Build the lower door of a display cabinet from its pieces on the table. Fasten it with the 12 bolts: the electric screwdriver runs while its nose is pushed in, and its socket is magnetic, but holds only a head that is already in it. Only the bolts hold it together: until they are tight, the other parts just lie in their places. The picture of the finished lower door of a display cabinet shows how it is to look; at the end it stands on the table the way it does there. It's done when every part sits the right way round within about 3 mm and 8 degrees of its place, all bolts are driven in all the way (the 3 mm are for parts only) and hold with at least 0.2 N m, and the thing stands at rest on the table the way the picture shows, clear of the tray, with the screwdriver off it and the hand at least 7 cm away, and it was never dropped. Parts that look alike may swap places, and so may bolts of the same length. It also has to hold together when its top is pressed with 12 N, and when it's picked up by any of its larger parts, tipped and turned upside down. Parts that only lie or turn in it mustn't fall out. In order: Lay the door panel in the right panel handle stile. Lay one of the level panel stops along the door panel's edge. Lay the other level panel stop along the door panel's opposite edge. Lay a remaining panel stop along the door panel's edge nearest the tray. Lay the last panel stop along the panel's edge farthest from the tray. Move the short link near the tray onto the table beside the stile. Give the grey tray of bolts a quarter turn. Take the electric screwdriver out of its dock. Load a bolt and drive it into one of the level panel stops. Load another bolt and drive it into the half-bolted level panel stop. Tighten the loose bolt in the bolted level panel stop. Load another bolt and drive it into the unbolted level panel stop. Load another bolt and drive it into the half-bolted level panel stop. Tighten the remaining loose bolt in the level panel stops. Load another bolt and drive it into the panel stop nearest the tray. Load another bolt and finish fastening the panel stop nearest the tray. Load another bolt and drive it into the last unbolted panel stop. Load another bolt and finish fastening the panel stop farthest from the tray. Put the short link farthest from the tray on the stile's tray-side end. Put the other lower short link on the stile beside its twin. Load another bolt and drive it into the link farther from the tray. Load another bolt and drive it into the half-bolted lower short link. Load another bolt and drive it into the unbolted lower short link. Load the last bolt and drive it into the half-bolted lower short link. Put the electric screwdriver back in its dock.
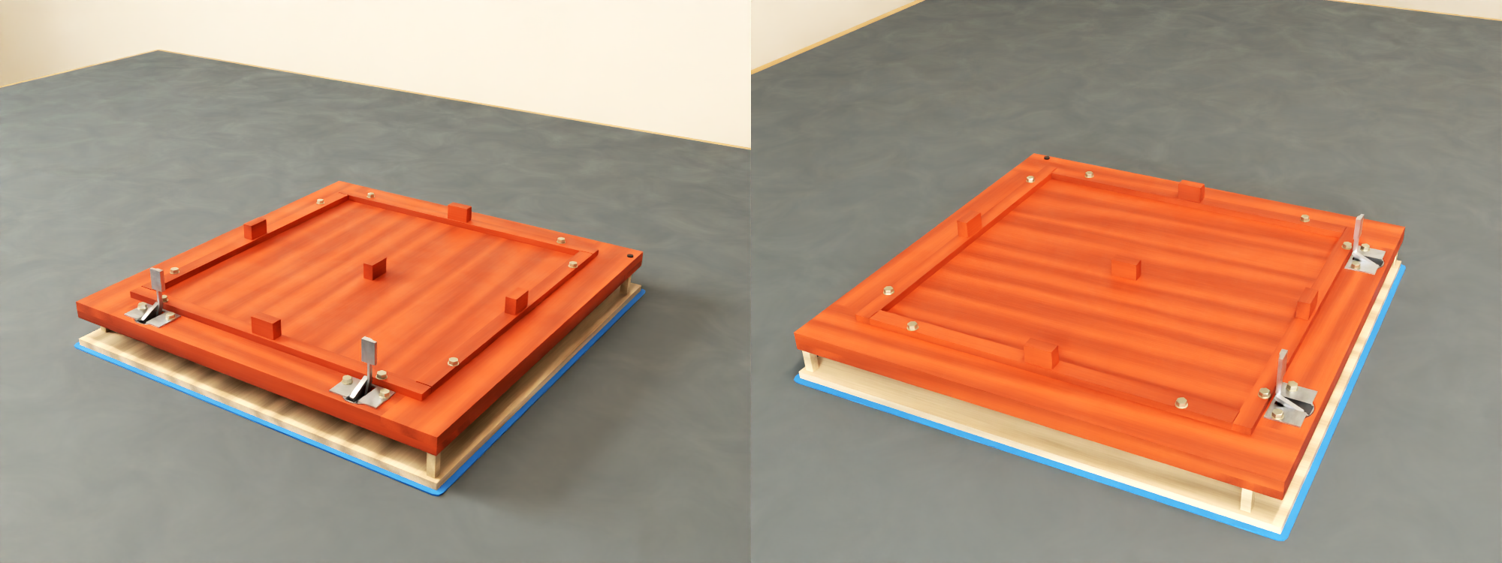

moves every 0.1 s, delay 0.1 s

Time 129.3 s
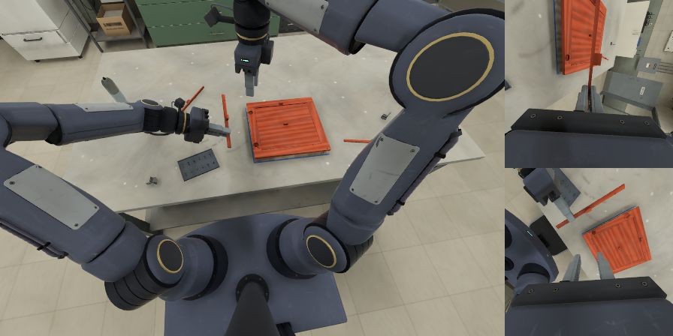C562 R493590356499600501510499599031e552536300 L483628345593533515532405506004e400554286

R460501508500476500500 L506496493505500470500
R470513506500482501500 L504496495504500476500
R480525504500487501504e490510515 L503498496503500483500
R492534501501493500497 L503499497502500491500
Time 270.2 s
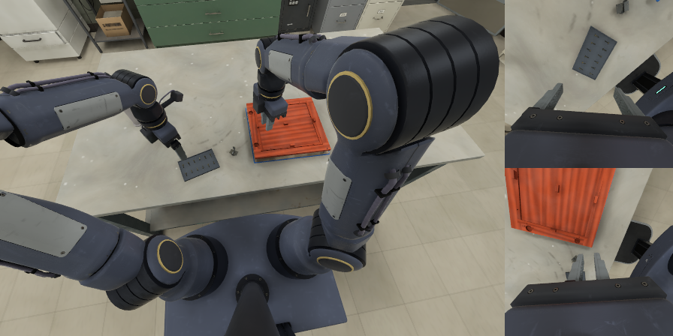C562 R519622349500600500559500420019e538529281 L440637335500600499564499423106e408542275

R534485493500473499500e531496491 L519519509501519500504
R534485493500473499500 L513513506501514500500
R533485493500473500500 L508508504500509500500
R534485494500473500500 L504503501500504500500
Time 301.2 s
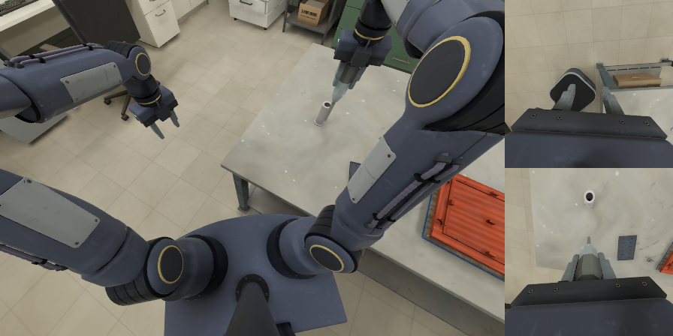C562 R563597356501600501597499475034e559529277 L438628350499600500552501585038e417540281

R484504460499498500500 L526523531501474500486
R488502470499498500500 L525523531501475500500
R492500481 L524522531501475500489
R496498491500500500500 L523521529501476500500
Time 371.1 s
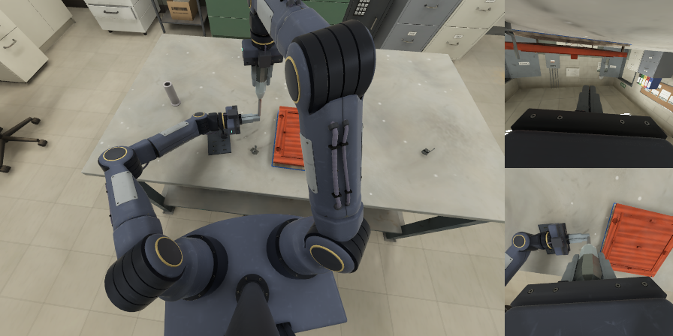C563 R508609382500600501599500514034e525542305 L509649382599501514486501599001e403628315

hold
L500500499
hold
hold
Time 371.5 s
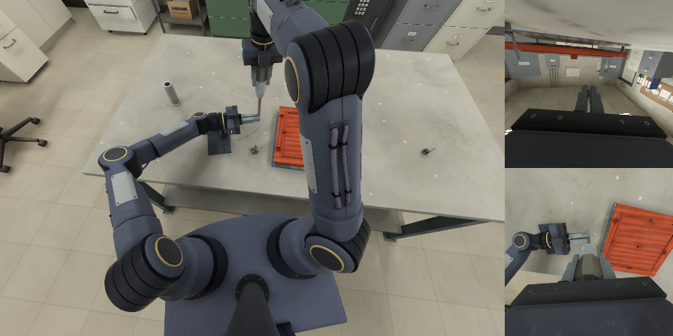C563 R508609382500600500599500514034e525542305 L509650382599501514486501599004e403628315

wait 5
R501497499
R501495499
R500494499
R500494499
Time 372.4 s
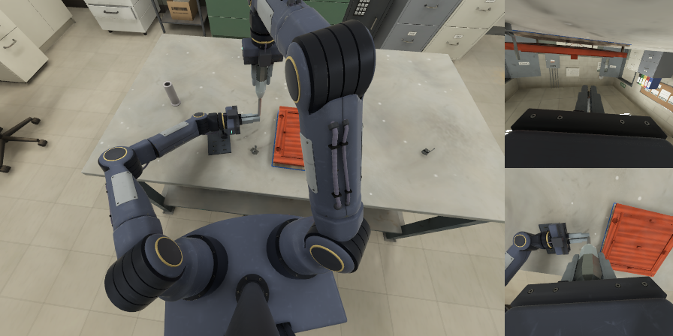C563 R508608382500600500599500514034e525542305 L509650382599501514486501599004e403628315

hold
hold
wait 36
R502495498
R503491498
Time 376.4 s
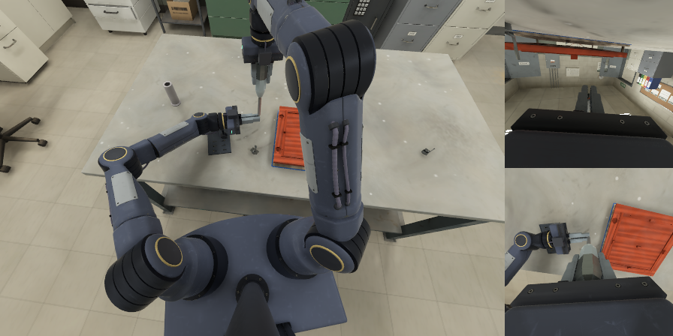C563 R509607382500600500599500514034e525542305 L509650382599501514486501599004e403628315

R506489499
R509491500
R511494500
R511496500
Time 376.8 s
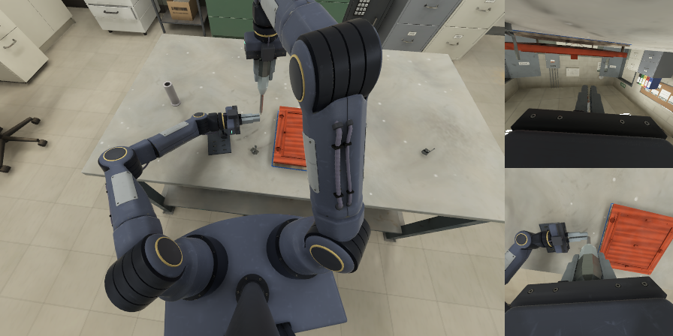C563 R511604382500600500599500514034e527541305 L509650382599501514486501599004e403628315

R508497500
hold
hold
hold
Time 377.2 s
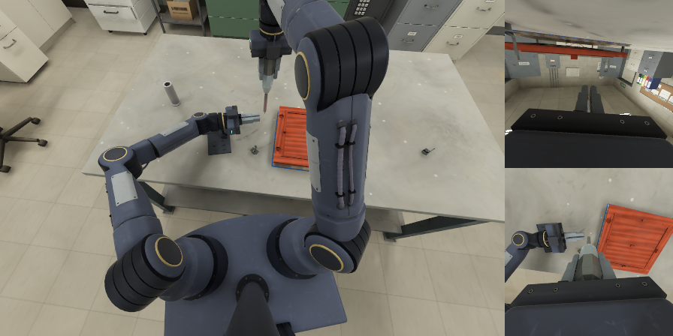C563 R514604382500600500599500514034e528541305 L509650382599501514486501599004e403628315

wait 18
R501499499 L499499499
R509499503 L492500497500500502500e495500497
R519500509 L484501496500500505500
R530502517 L480504494498500514500
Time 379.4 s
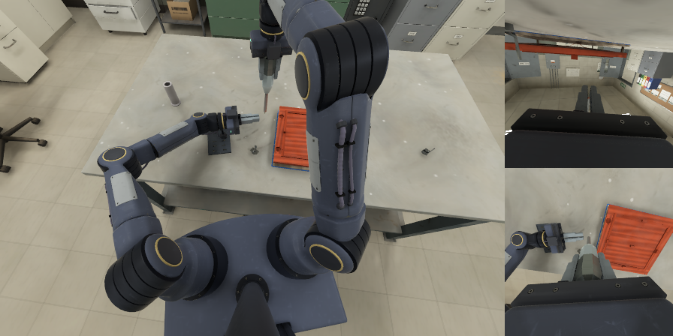C563 R516604384500600500599500514034e530542307 L506650381599503514486501599004e400626314

R537503522 L480507492496500524504
R543504524 L478509490496500530500
R544504523 L477510489495500532500
R544504523 L475510490495500533500
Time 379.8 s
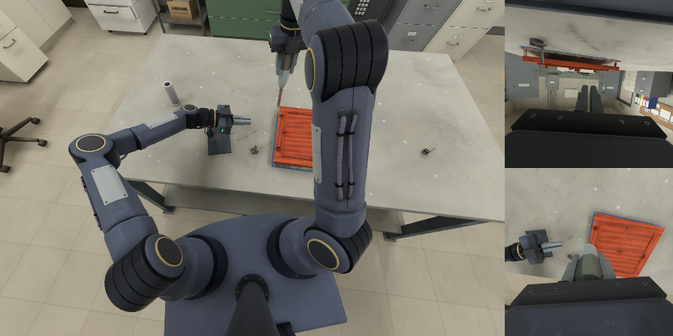C563 R532606393500600500599500514034e536547316 L497654378592538513486501599006e399597313

R540504522 L475509490495500533500
R530509516 L473509490495500533500
R517515509 L473508489495500533500e542449497
R505517503 L472507489495500533500
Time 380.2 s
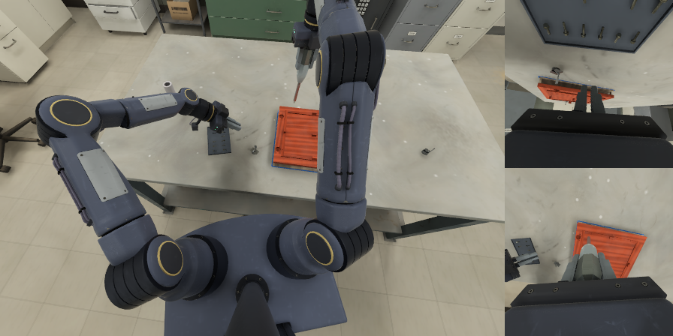C563 R548611402500600500599500514034e542554323 L484659373558581508485501599007e413570311

R500516499 L471506489495500533506
R499509498 L471505489495501532500
L473504490496501531500
L479507492497500524500
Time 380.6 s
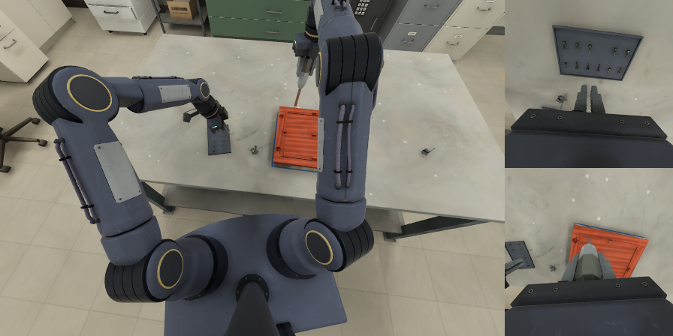C563 R548617402500600500599500514034e541554324 L472661370520598503485501599013e433558310

R500498499 L487511494498500516497
L493516496498500509500
L498516497
L500511498e499508506
